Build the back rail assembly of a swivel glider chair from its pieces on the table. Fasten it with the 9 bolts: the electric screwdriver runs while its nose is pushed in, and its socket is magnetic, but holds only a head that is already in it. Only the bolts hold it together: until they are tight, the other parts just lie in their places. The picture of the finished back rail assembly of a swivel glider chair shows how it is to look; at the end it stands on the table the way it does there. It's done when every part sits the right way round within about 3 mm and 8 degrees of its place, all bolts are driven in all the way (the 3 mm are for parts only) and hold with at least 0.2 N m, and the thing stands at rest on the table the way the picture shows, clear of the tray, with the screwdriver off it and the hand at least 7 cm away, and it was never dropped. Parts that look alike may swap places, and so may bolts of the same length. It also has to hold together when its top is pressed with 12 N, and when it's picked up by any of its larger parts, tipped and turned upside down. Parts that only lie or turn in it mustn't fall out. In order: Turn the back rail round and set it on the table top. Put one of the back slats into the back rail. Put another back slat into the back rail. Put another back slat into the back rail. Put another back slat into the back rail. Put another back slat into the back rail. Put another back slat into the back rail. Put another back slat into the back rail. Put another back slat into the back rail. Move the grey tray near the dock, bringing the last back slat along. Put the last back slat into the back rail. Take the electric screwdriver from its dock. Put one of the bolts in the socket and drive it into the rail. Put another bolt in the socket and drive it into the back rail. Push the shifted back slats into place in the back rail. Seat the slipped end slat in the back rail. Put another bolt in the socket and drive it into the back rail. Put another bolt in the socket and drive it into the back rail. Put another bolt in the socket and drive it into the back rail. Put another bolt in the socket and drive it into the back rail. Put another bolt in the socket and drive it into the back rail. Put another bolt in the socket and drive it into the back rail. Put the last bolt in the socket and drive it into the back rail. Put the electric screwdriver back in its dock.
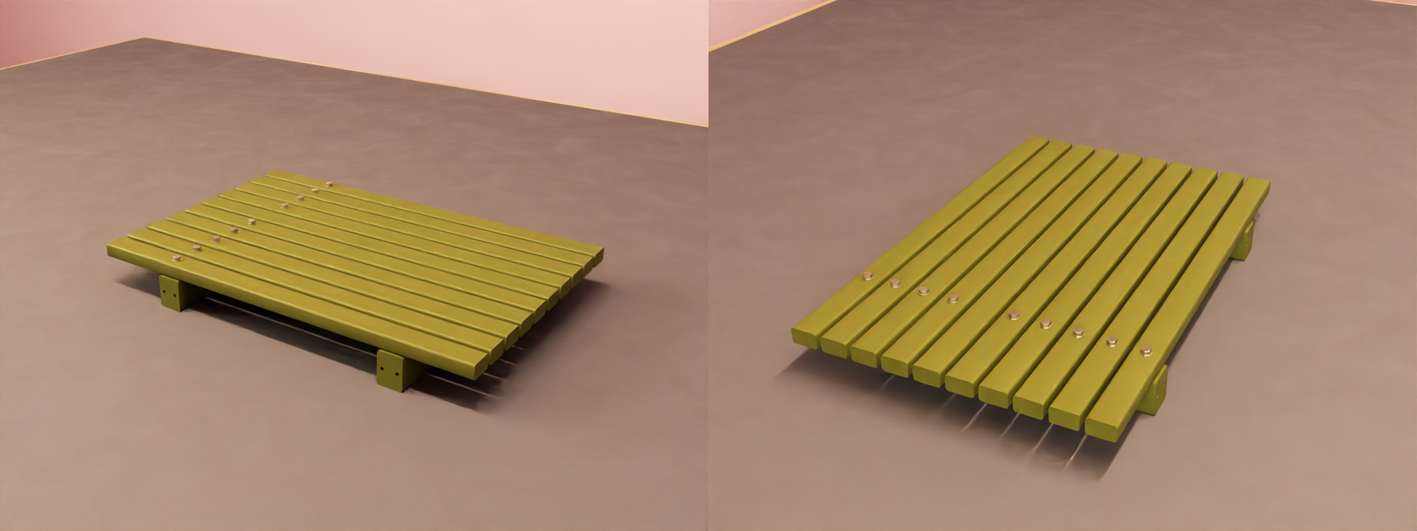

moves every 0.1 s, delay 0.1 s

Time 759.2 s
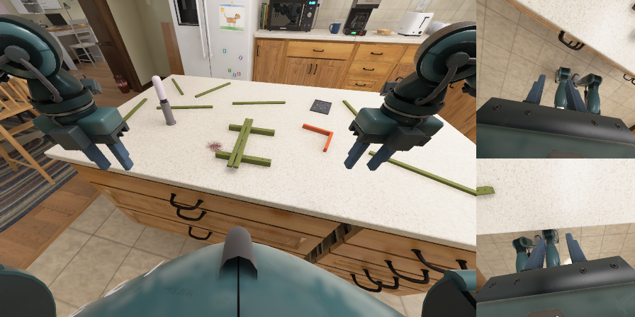C545 R572570314500600501599501486040e629525266 L436568311500600499600500501040e377515264 E500545

R533517528500532500500
R534517529500532500500
R534516529500532499500
R533515529501533499500
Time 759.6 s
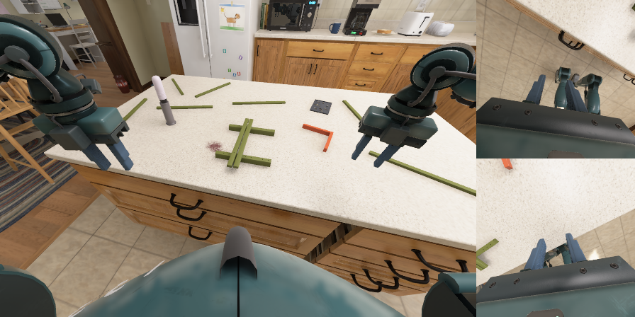C545 R588578327500600500578500438040e630529265 L436568311500600499600500501040e377515264 E500545

R533515529501533499500e497500506
R533515529500533500500
R532515529501533500500
R532516529501533499500
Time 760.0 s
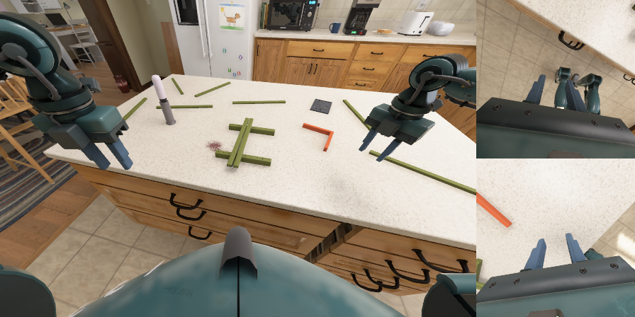C545 R602584339500600500539500408040e629529269 L436567311500600499600500501040e377515264 E500545

R532516528500532499500
R532517528500532500500
R532517528501533500500
R533516528501533499500
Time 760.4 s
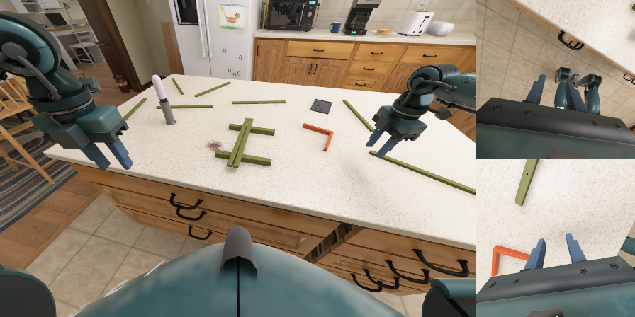C545 R617591351500600500491500400040e625531276 L436567311500600499600500501040e377515264 E500545

R532515529500532499500e482504527
R532516530500533500500
R529516527501530500500
R523513521501524499500
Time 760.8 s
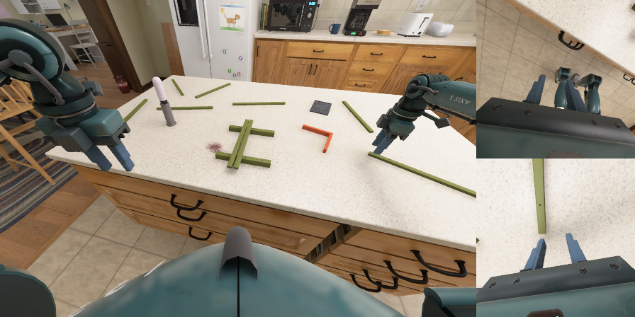C545 R630600362500600499447499415040e615536289 L436569311500600499600500501040e376515264 E500545

R515506515501516499500
R506502507
hold
R500500501
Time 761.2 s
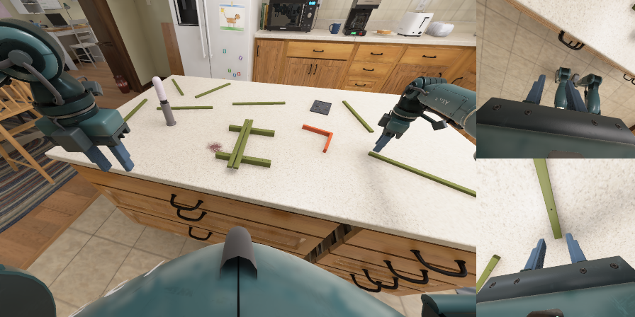C545 R634602366500600500435500424040e610539295 L436569311500600499600500501040e376515264 E500545

hold
hold
hold
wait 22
R499503499500500500503
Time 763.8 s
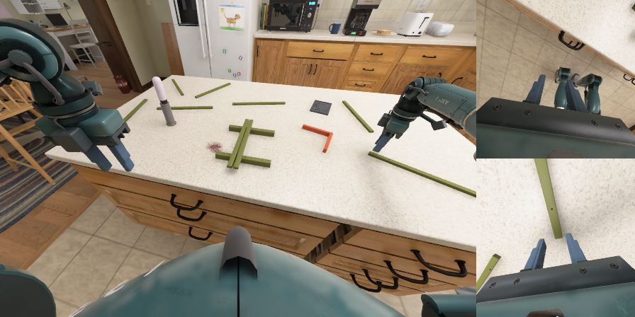C545 R634602366501600500435501424040e610539295 L436569311500600499600500501040e376515264 E500545

R498509499
R498513498500500500495
R498515498
R498514498500501500493
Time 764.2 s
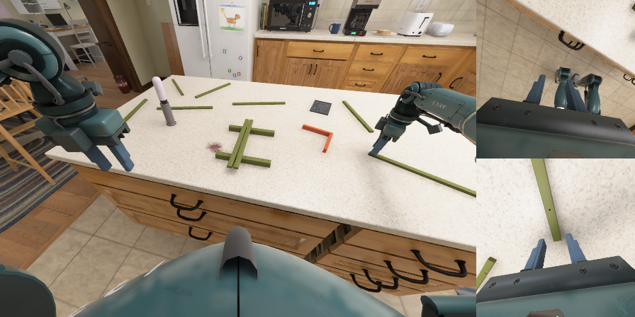C545 R634605366501600500435501424035e610540295 L436569311500600499600500501040e376515264 E500545

R498512499
R499507500
R500503500
R500501500
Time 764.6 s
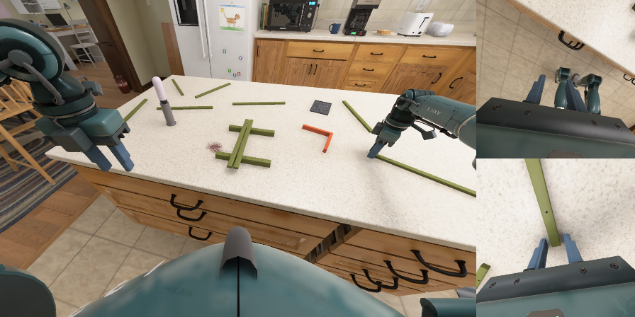C545 R633610365501600500435501424032e611542294 L436569311500600499600500501040e376515264 E500545

R500500500500499500468
R500500500
R500500500500500500500
hold
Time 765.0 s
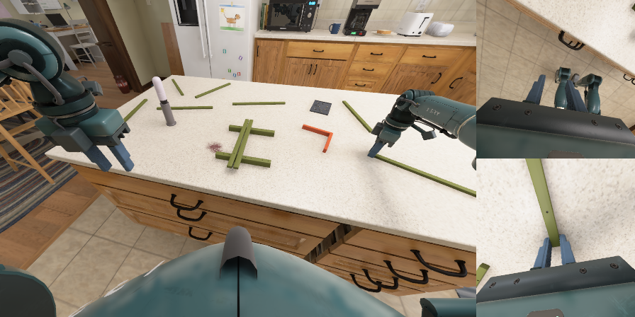C545 R633610365501600500435501424017e611542294 L436569311500600499600500501040e376515264 E500545

hold
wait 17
R500492500
R500481501
R492473499500496500500
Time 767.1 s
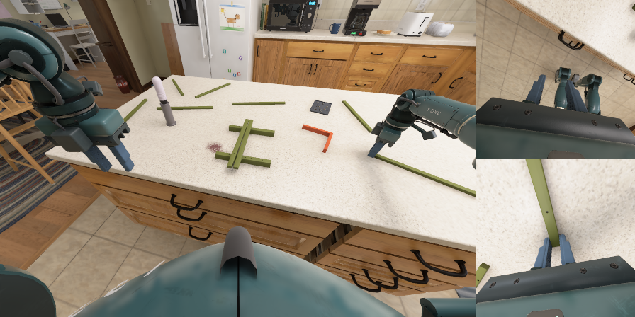C545 R633609365500600500435500424017e611542294 L435569311500600499600500501040e376515264 E500545

R480472496499491500500
R468479492499485500500
R457488490499480501500
R450494489500477501500e509489489
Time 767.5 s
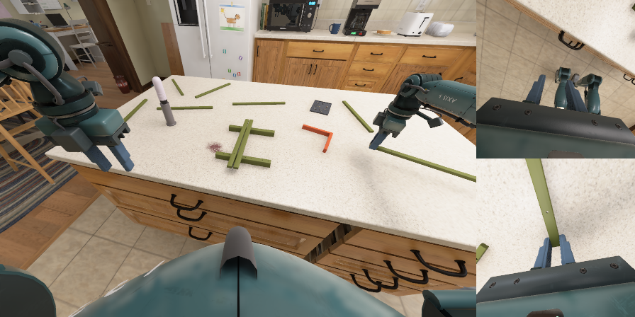C545 R625598364500600500445500416017e615535290 L436569311500600499600500501040e376515264 E500545

R448496490500476501500
R448497490499476501500
R449497491499476501500
R449497491499477501500
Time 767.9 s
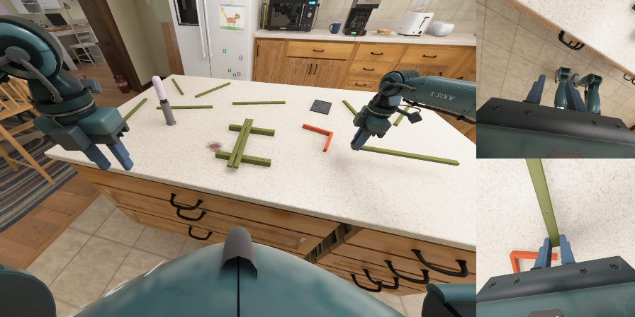C545 R601595359499600500482500402017e617531287 L435568311500600499600500501040e377515264 E500545

R448495491499477501500
R448495490500476501500
R449497490500476501500e488494510
R450497490499477501500
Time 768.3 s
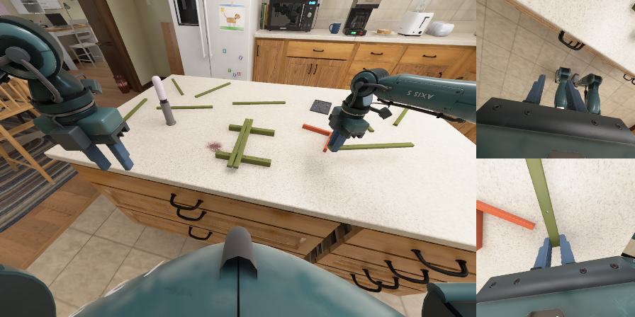C545 R578594355498600499517499401017e614529290 L436568311500600499600500501040e377515264 E500545

R451496490499477501500
R450495489500476501500
R449496489500476501500
R449496491500477501500
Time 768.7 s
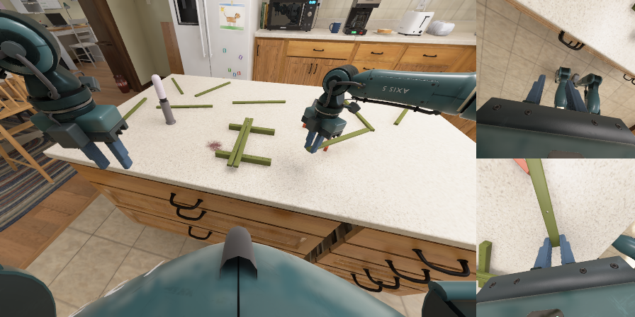C545 R557591351498600498550499414017e606526297 L436567311500600499600500501040e377515264 E500545

R450497492500477500500
R450497492500477500500
R450497492500477501500e469495517
R450496492500477501500
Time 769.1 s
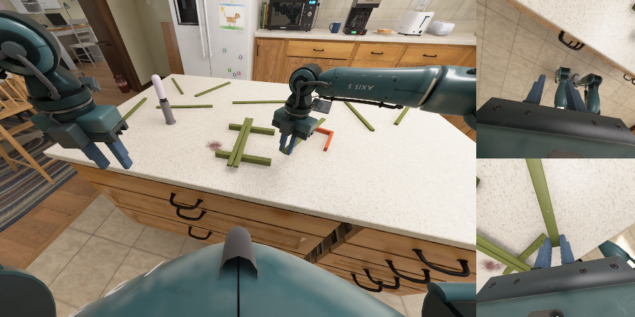C545 R538590347498600497574499433017e597526302 L436567311500600499600500501040e377515264 E500545

R450496491500477501500
R451498492500477501500
R454501492500478501500
R467509494500485501500
